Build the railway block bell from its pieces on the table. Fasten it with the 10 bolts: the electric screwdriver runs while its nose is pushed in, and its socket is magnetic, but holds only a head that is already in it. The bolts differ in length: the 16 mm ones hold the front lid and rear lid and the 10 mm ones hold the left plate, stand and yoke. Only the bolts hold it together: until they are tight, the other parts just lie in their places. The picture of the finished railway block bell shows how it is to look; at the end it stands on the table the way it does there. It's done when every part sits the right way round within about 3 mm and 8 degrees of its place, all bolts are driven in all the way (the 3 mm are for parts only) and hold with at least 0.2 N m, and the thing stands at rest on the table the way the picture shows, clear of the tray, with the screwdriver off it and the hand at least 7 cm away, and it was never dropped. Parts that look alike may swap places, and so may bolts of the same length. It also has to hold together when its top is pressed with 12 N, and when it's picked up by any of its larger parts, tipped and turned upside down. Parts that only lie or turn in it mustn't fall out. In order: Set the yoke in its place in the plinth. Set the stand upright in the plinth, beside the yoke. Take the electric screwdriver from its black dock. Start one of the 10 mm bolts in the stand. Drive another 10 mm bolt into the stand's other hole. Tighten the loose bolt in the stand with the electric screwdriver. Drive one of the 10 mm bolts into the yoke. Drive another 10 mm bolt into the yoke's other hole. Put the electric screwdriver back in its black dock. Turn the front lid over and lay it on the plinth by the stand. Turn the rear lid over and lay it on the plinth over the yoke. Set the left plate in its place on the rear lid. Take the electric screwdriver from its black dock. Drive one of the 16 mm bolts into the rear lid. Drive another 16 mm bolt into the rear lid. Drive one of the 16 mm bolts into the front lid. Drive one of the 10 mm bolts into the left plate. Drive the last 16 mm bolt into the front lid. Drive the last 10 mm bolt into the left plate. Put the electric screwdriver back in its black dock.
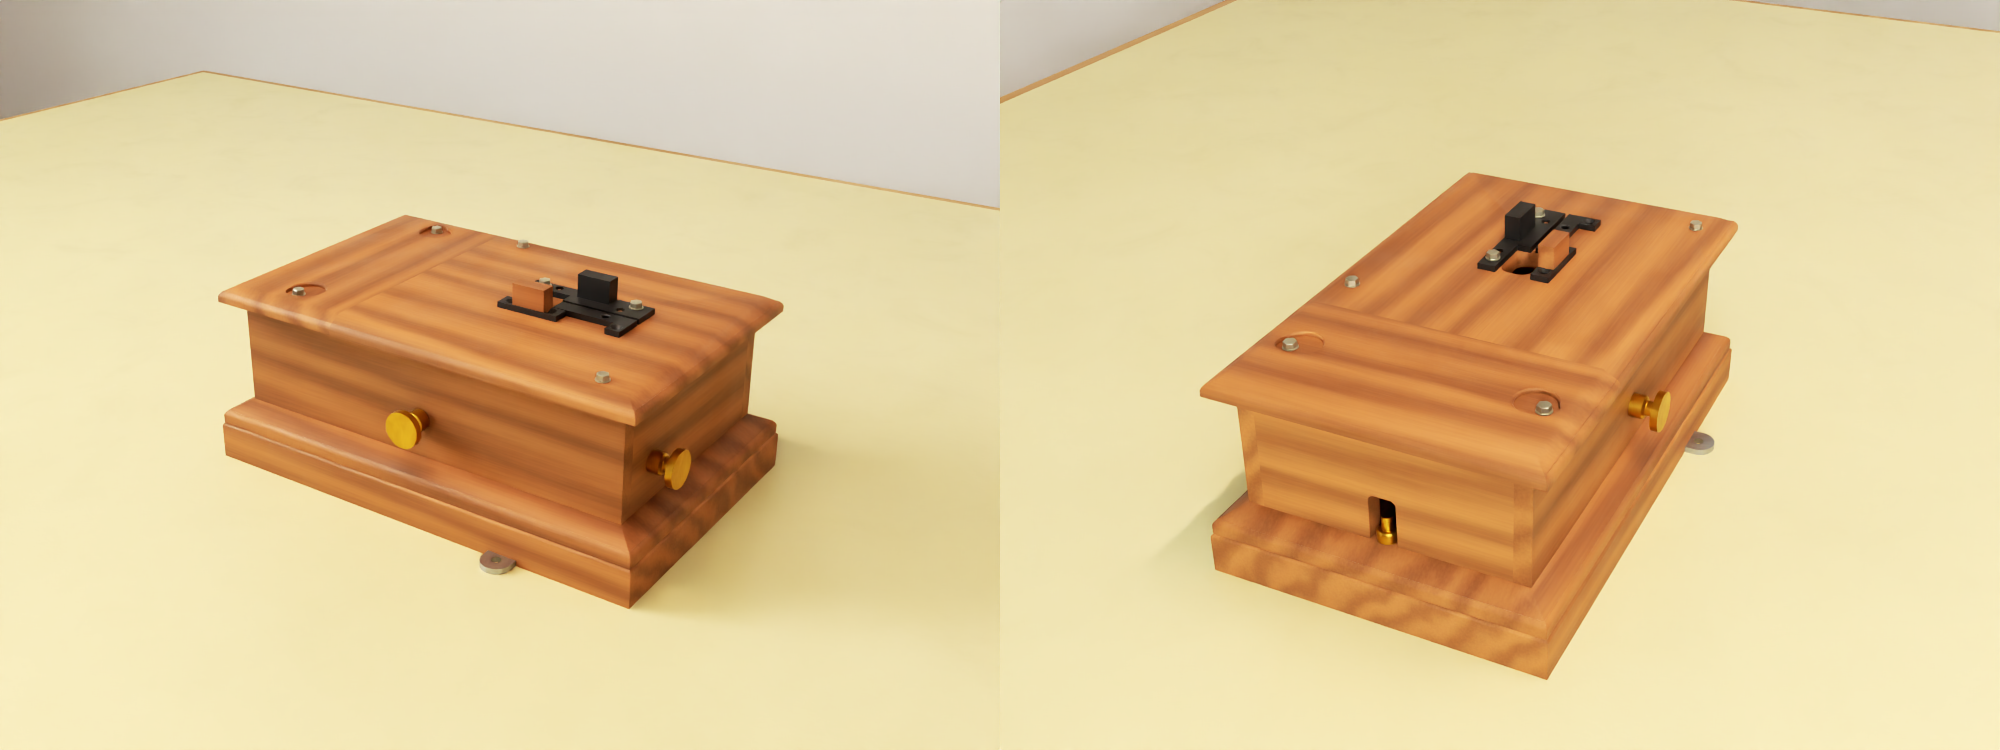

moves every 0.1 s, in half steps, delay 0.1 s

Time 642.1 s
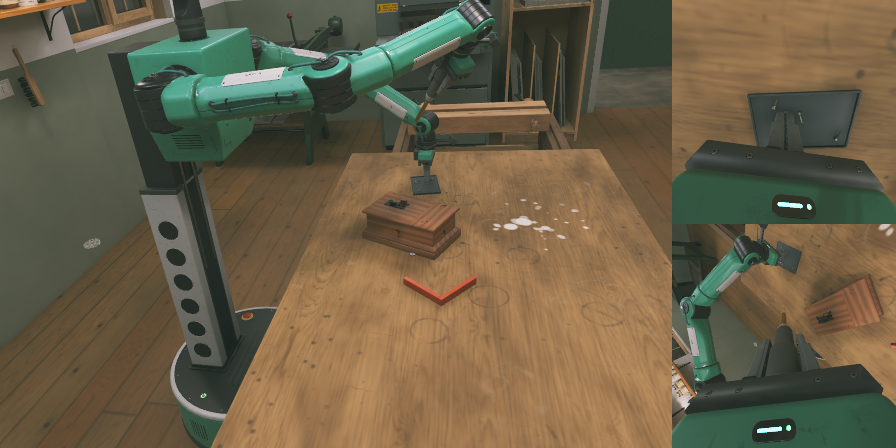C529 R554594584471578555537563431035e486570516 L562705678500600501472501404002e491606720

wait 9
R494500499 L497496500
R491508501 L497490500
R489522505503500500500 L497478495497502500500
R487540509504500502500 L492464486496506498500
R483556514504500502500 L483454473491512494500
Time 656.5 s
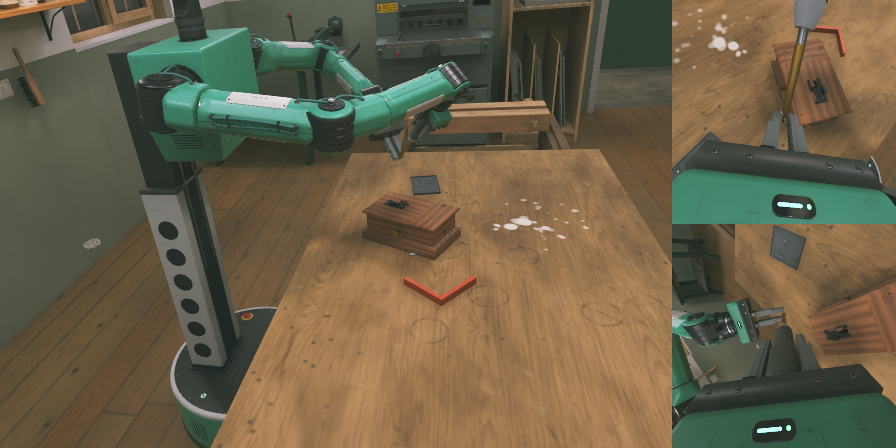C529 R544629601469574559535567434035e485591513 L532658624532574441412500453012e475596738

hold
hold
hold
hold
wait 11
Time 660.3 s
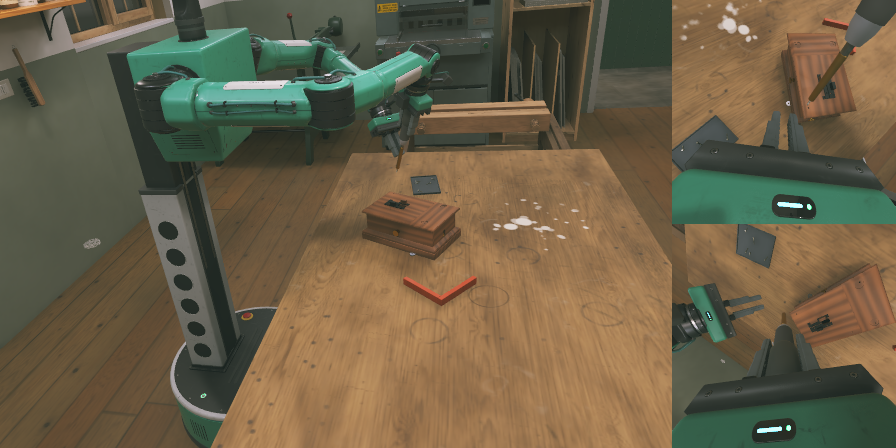C529 R534629604485595528544532416036e486577514 L534659632529580447418492443012e474594740

R458522524466500482500 L549564571517448542495
R470522513478500489500 L548562572519444541500
R482520505488500494500 L546566573521442537500
R490514502 L545568571523442533500e538514464
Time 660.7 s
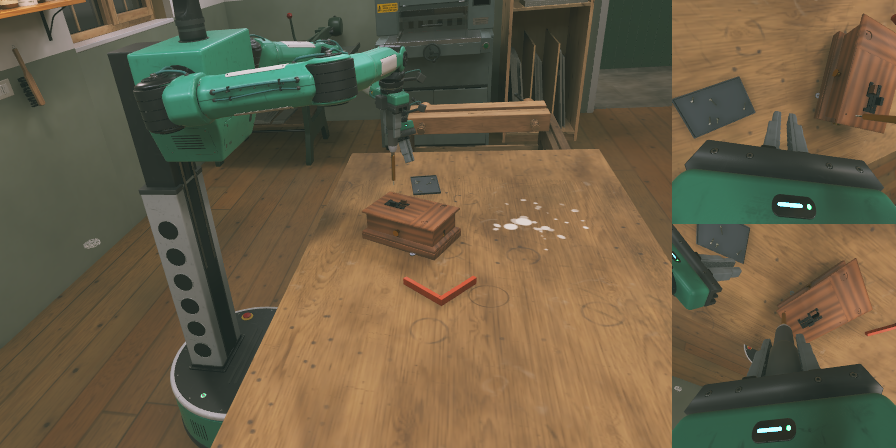C529 R526634610499600502547503412036e488569524 L544672647520592465448479417010e478596736

R494508499 L545568571523440530500
R497500500500500500500 L548564572526440526500
L541562566525446522500
L533560555521454517503
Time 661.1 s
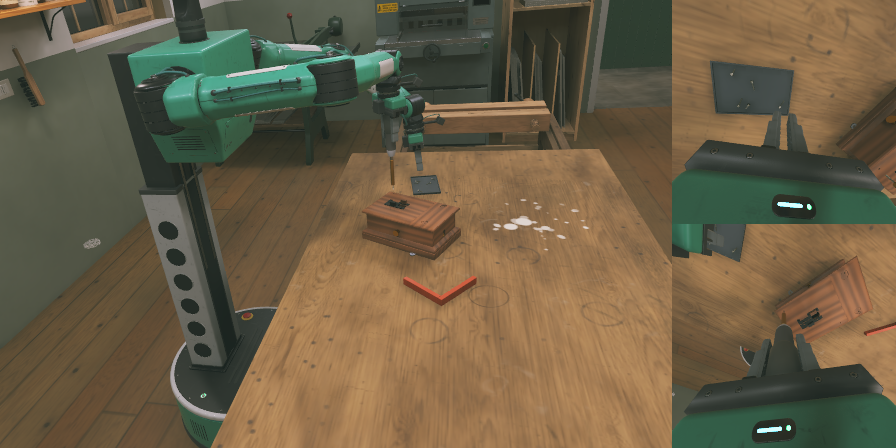C529 R525637610500600500547501412036e488570525 L555687662508599487492487401010e486599729

R496496498 L522552538517468510500
L513546522511480505496
L505534511506490501500
L499524506
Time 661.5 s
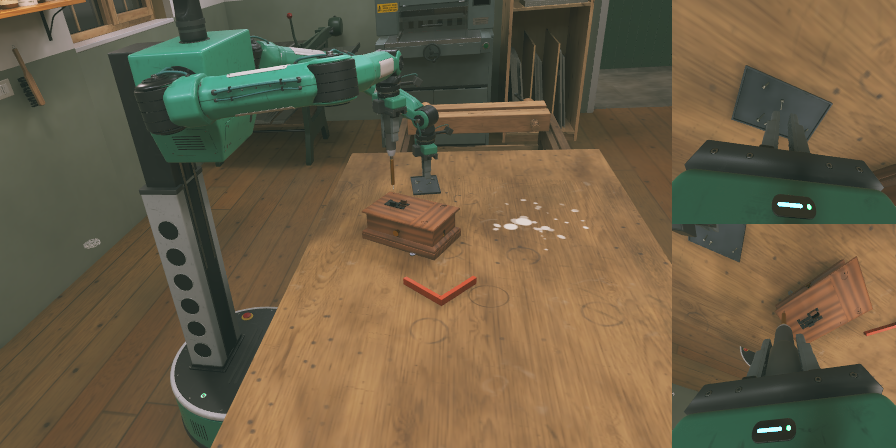C529 R525637610500600500547500412036e488570525 L560698671500600499518499402010e491604721

L498510501502500499500
L497502500
hold
hold
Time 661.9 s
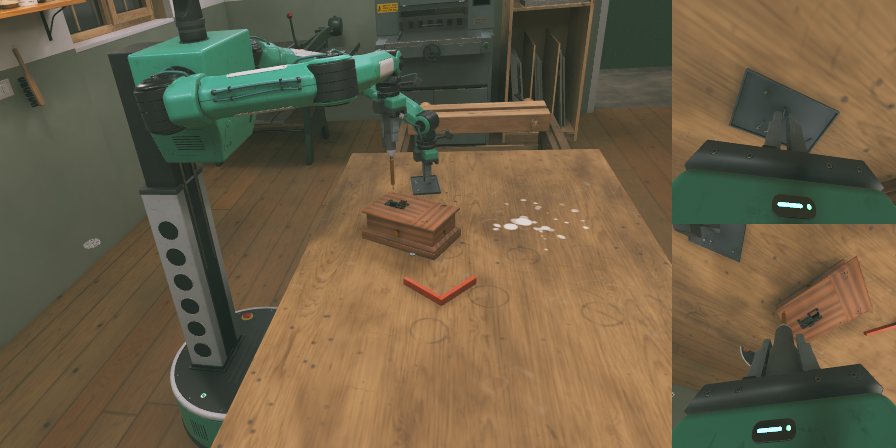C529 R525637610500600500547500412036e488570525 L561702672500600501520501402009e491606719

hold
hold
hold
hold
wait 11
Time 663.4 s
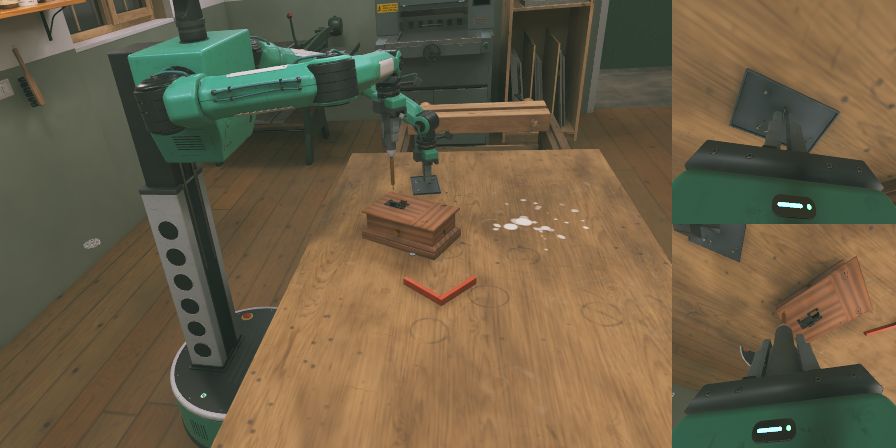C529 R525637610500600500547500412036e488570525 L561702672500600501520501402009e491606720

hold
hold
hold
hold
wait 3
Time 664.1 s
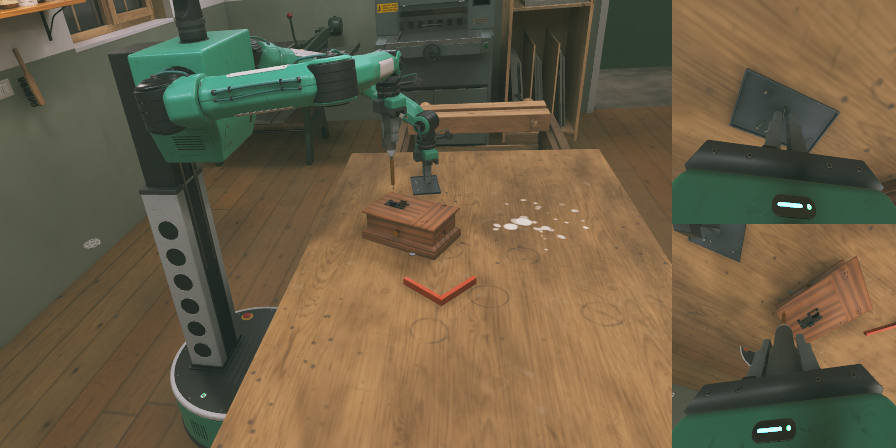C529 R525637610500600500547500412036e488570525 L561702672500600501520501402009e491606720

hold
hold
hold
hold
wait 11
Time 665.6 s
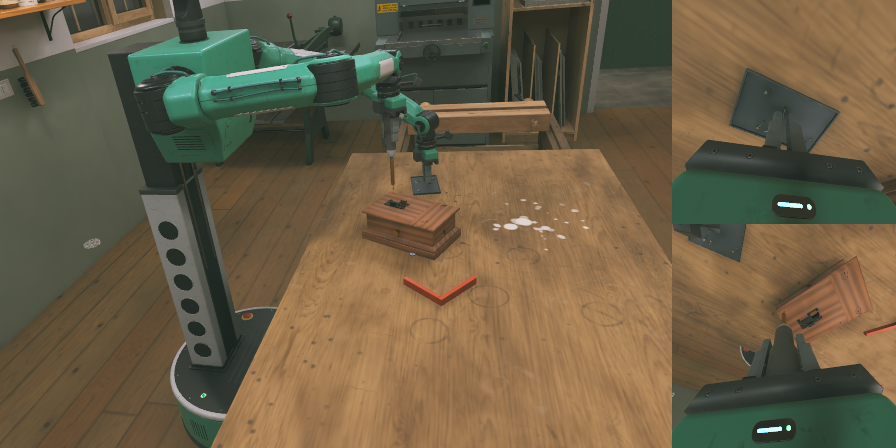C529 R525637610500600500547500412035e488570525 L561702672500600501520501402009e491606720

hold
hold
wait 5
R497498500
R497500500
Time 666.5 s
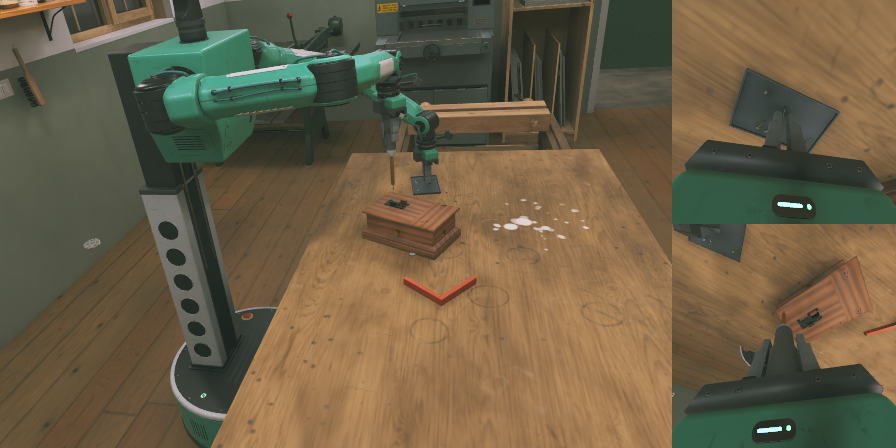C529 R525637610500600500547500412035e488570525 L561702672500600501520501402009e491606720

R498504497
R498506497
R498506497
R497506500
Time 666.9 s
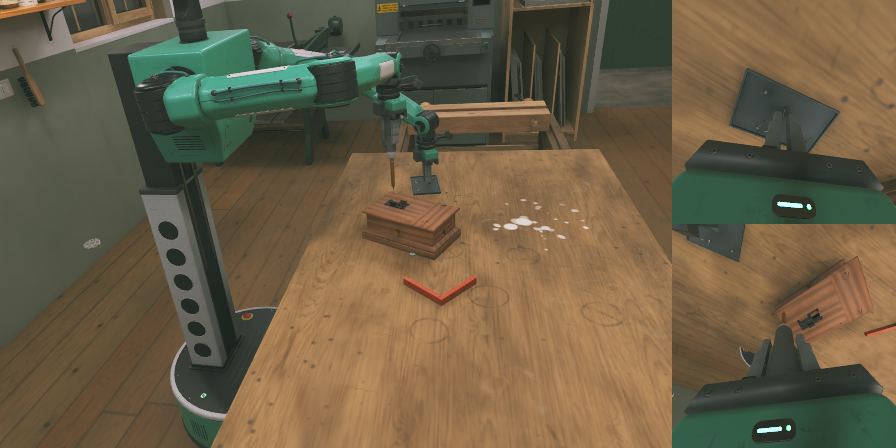C529 R525638610500600500547500412035e488570525 L561702672500600501520501402009e491606720

R497506500
R497504500
R497502500
R497502500
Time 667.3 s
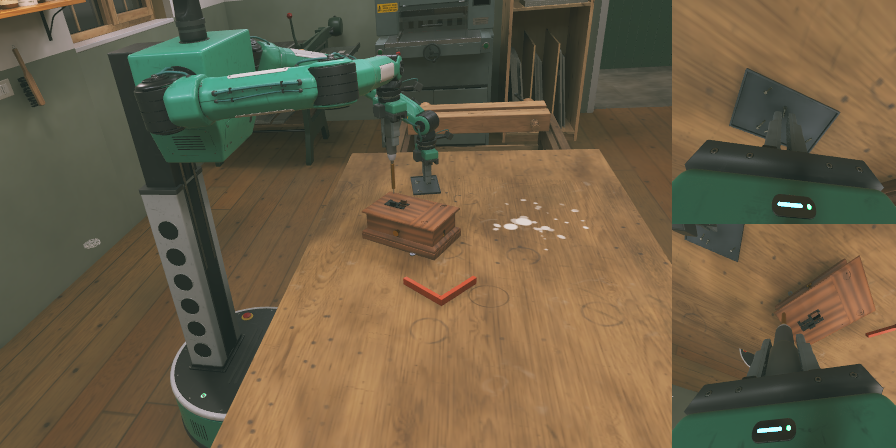C529 R525640610500600500547500412035e488571525 L561702672500600501520501402009e491606720

R496504498
R496496498
hold
hold
